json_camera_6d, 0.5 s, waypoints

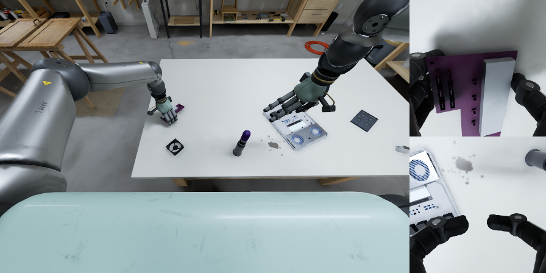R 335 -91 520, 0 50 87, -98 16 -9, 18, tips 0 -19 129, 23 99 132, 0 17 130, -23 103 129. L -224 -117 823, -2 48 88, -70 -63 33, 72, tips 0 46 145, 23 -44 146, 0 -44 146, -23 -43 147. Base. Head 0 60. Camera 676, 0 -50 -87
{"right": {"position": [0.335, -0.091, 0.520], "rotation": [0.181, 0.853, -0.489, -0.983, 0.157, -0.090], "gripper": 0.018, "thumb": [0.000, -0.019, 0.129], "index": [0.023, 0.099, 0.132], "middle": [0.000, 0.017, 0.130], "ring": [-0.023, 0.103, 0.129]}, "left": {"position": [-0.224, -0.117, 0.823], "rotation": [-0.711, 0.611, -0.348, -0.703, -0.629, 0.331], "gripper": 0.072, "thumb": [0.000, 0.046, 0.145], "index": [0.023, -0.044, 0.146], "middle": [0.000, -0.044, 0.146], "ring": [-0.023, -0.043, 0.147]}, "base": [0.000, 0.000, 0.000], "head": [-0.002, 1.049]}

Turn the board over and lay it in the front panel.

{"right": {"position": [0.335, -0.091, 0.520], "rotation": [0.181, 0.853, -0.490, -0.983, 0.158, -0.090], "gripper": 0.018, "thumb": [0.000, -0.019, 0.129], "index": [0.023, 0.103, 0.129], "middle": [0.000, 0.018, 0.130], "ring": [-0.023, 0.103, 0.129]}, "left": {"position": [-0.222, -0.117, 0.824], "rotation": [-0.710, 0.611, -0.350, -0.703, -0.594, 0.391], "gripper": 0.053, "thumb": [0.000, 0.035, 0.145], "index": [0.023, -0.039, 0.146], "middle": [0.000, -0.039, 0.146], "ring": [-0.023, -0.036, 0.147]}, "base": [0.000, 0.000, 0.000], "head": [-0.002, 1.049]}
